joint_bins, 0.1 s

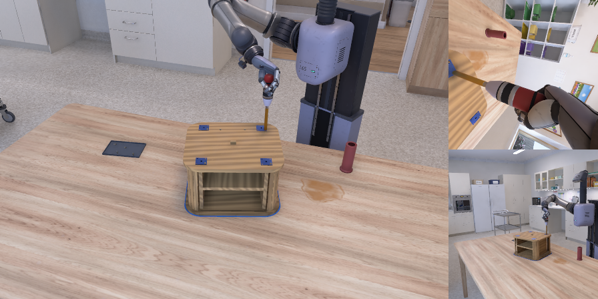R joints 127 43 63 115 -31 -26 -104, 453 65 347, 61 44 -66, -58 81 1, 0, tips 15 43 100, 17 47 106, 4 36 99, -11 40 102. Torso joints 782. Base. Camera 1387 764 912, -60 -57 -56, -69 72 1

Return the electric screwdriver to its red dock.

130 128 129 127 129 126 129 0 128 128 128 128 128 128 128 128 128 128 128 128 128 128 128 128
